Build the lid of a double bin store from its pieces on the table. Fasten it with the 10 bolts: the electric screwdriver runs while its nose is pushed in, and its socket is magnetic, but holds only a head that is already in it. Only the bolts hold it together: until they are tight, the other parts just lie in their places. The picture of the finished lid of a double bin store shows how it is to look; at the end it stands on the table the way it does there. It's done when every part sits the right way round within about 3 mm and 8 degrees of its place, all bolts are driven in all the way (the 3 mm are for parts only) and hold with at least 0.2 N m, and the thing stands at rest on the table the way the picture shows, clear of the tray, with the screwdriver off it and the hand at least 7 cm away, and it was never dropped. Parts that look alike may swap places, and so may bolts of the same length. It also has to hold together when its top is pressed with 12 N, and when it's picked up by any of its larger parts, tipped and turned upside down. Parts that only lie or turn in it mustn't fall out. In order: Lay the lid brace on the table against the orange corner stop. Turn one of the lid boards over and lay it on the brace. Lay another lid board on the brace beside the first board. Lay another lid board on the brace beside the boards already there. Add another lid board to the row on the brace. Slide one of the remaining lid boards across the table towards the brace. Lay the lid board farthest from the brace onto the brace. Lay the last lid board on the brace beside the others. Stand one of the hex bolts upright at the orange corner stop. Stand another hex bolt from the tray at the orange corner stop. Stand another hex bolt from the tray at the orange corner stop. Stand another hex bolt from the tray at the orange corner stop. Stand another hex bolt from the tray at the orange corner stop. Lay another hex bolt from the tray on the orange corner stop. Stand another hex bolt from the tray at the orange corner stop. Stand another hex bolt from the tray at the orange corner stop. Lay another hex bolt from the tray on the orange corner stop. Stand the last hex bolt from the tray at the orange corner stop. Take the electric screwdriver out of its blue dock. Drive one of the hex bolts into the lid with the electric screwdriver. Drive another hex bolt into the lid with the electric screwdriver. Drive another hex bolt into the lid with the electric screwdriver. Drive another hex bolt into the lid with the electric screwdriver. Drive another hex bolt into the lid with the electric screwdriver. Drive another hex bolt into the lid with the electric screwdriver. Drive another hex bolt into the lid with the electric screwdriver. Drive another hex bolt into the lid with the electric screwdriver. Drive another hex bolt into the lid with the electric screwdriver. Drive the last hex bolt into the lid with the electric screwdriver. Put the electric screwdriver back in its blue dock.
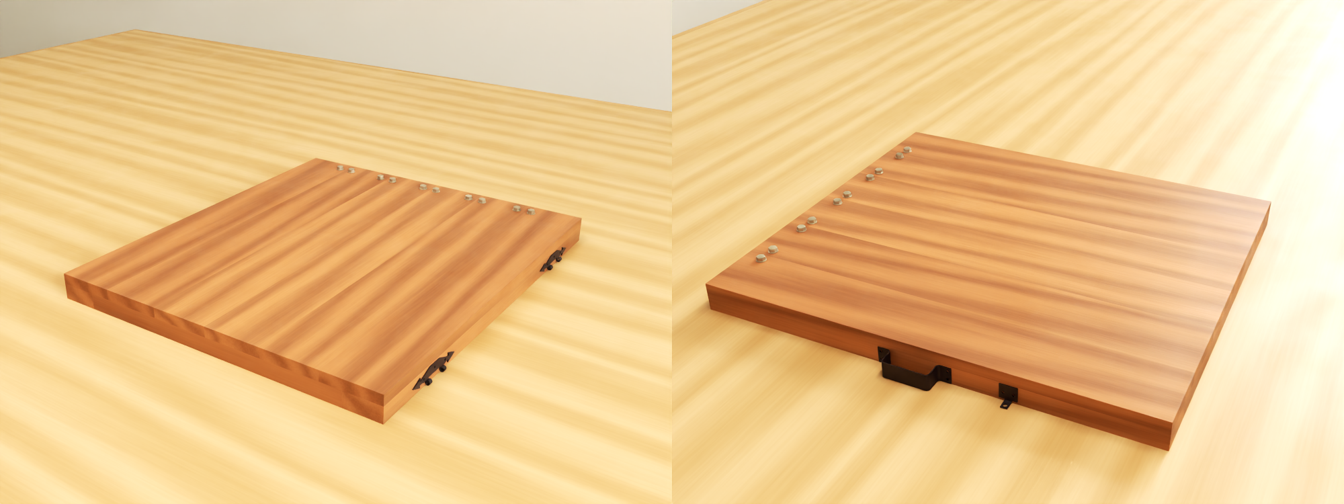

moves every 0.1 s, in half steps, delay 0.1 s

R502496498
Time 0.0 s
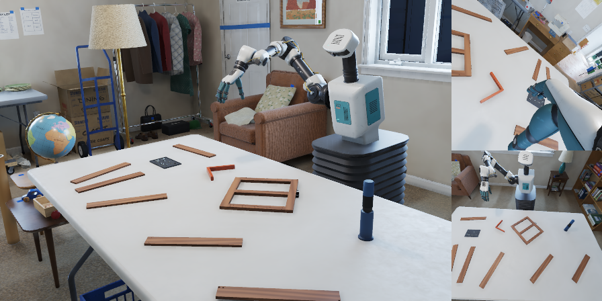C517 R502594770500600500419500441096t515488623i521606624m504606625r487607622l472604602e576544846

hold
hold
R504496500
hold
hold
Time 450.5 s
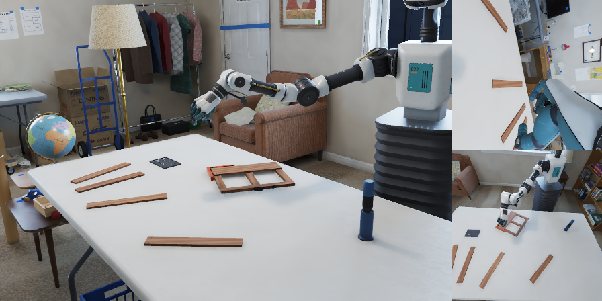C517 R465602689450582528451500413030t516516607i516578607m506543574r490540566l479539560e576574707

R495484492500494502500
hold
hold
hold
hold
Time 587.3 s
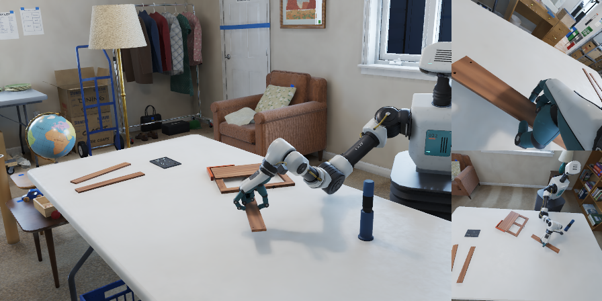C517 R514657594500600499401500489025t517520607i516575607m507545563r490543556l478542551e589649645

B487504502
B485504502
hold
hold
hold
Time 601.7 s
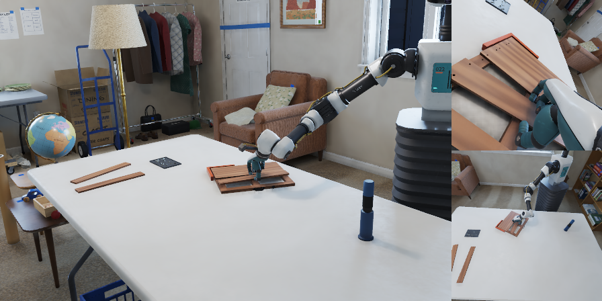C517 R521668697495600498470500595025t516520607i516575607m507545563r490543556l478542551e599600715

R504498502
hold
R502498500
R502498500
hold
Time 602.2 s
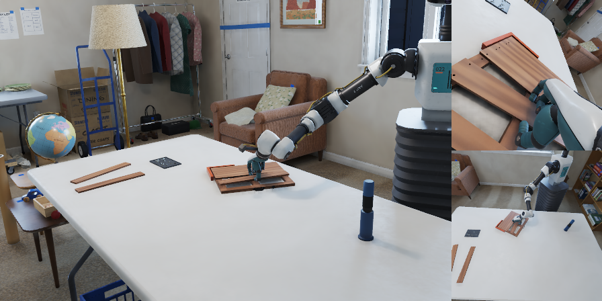C517 R521668697495600498470500595025t516520607i516575607m507545563r490543556l478542551e600600715

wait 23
Rt501509498i502491498
Rt500503499i500496499
Rt500499500i500501500
Rt498498501i499502500
hold
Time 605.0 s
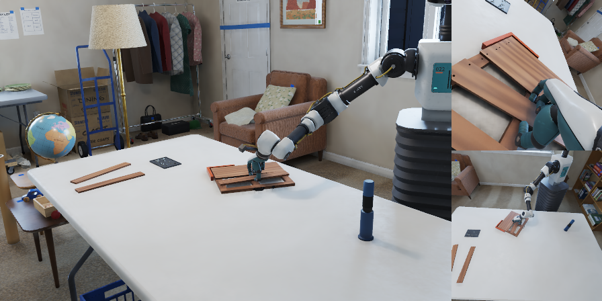C517 R521668697495600498470500595027t516519607i516576607m507545563r490543556l478542551e600600715

Ri500501500
Rt501499500
hold
Rt501500499
R500494500506500502500
R500492500514500499500
R500492498520502499500m500500501r500500501l500500501
R500490498520502499500
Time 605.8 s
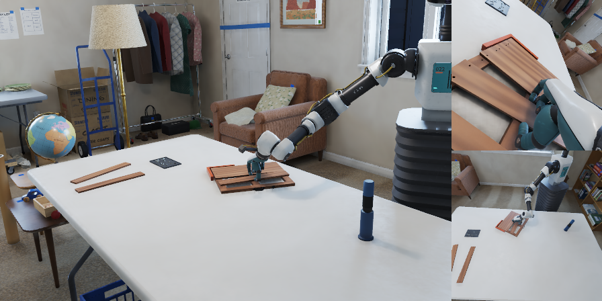C517 R521668697495600504470495595028t515517607i516577607m507545563r490543556l478542551e600603710

R502492502514502499500
R501494508506504500500m500499504r500499502l500500501
R501498514500508500500t501499500m500499506r500498504l501497503
R499498516500510500500t500499500r500499505l501498505
R499496516500510500500t500499500m500500504r500499504
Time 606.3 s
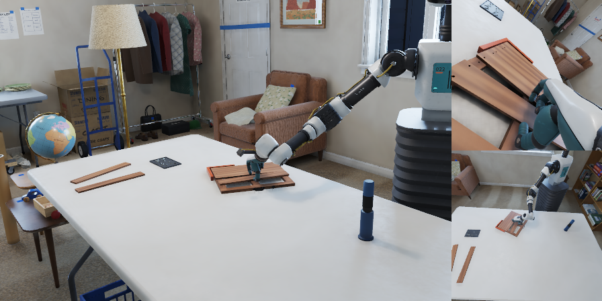C517 R520667699496599512474488596028t516517607i516577607m507544568r490541560l478540554e600604705

R501496514500510500500
R501496512500508502500
R503496510500506500500
R503496508
R502494504
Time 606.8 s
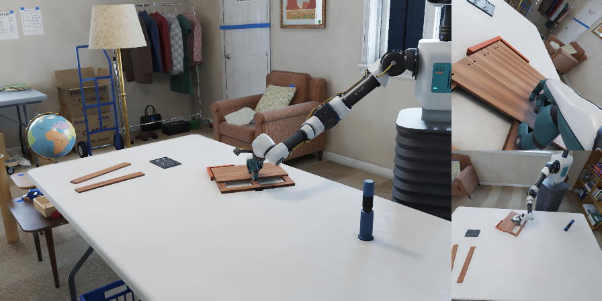C517 R519667702497599512481488597029t516516607i516577607m507544571r490540563l479539557e599604704

hold
hold
hold
Rt500501500
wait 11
R504496500
R504494498
R504490494
R505482490
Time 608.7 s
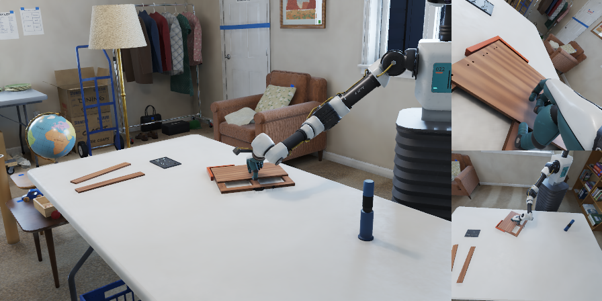C517 R520667702498599512481488597028t516517607i516577607m507544571r490540563l479540557e599604703

R505474486t500499500m500500501r500500501l500500501
R505470486m500500502r500500502l500500502
R505466488m500500503r500500503
R505466490
R505468490
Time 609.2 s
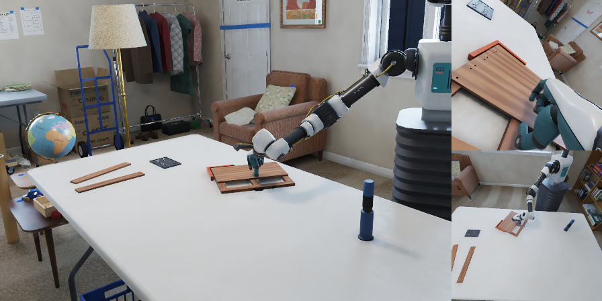C517 R520660699497599512481488597029t516516607i516577607m507544573r490540565l479540559e598602706

R506474494
R506480498
hold
hold
R502496500
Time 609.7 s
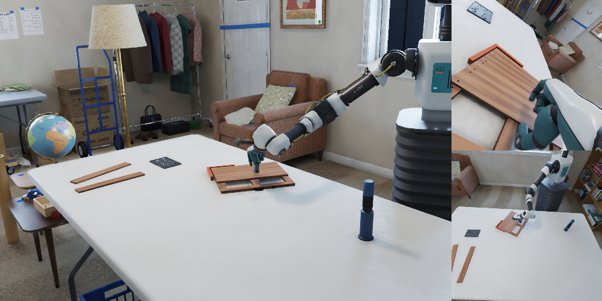C517 R521657698497599512481488597029t516516607i516577607m507544574r490540566l479540559e597600708

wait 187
R500492498500500502500
R491484493
R481474487498500506500
R471468482495500512500
R458462477493500520500t500499500i500502500
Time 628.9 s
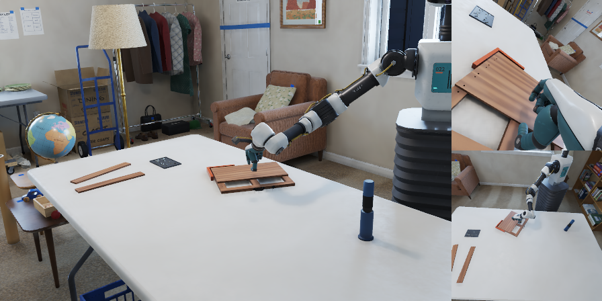C517 R515653695491599510482489598029t516516607i516577607m507544574r490540566l479540559e596600705

R450458473490500527500
R446456473488500531500
R444456474488500533500
R448458471488502533500
R454462473488502533500
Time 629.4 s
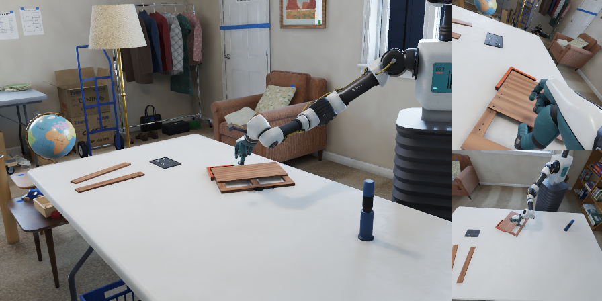C517 R501644688469595501484493599031t516516607i516579607m507544574r490540566l479540559e594597699

R458468475490500531500
R460470479490500527500
R464474478491500523500
R469474482493500520500
R475478484495500518500
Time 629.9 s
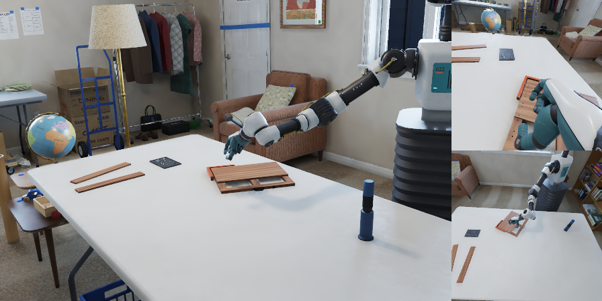C517 R490637682449586494486498599031t516516607i516579607m507544574r490540566l479540559e593597693

R479478485495500514500
R481482489497500512500
R486484493
R492490495498500504500
hold
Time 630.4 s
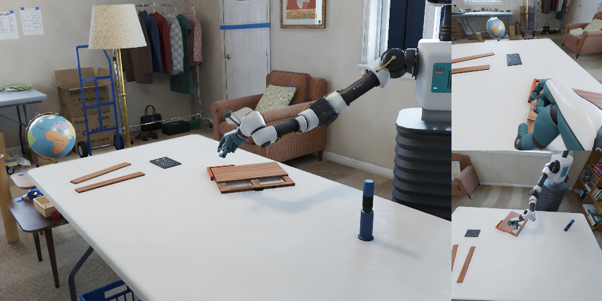C517 R485634679442581492486500599031t516516607i516579607m507544574r490540566l479540559e592595688

hold
hold
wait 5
R502504502e498508496
R502518502e498524498
R504538502e496542500
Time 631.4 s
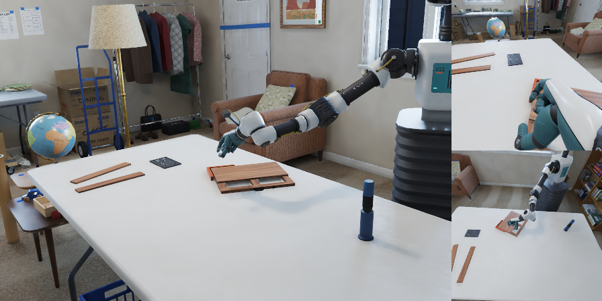C517 R485635679442581492486500599031t516516607i516579607m507544574r490540566l479540559e592597688

R502550502e496556504
R502558502e494566506
R502558502e493572509
R504554500502500500500e491572511
R504548500e489568513
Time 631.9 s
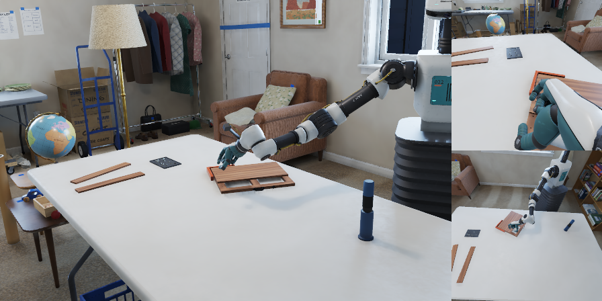C517 R485649679442581491485500599031t516516607i516579607m507544574r490540566l479540559e592611690

R502534500500500500500e489558513
R500516500e489540513
hold
hold
hold
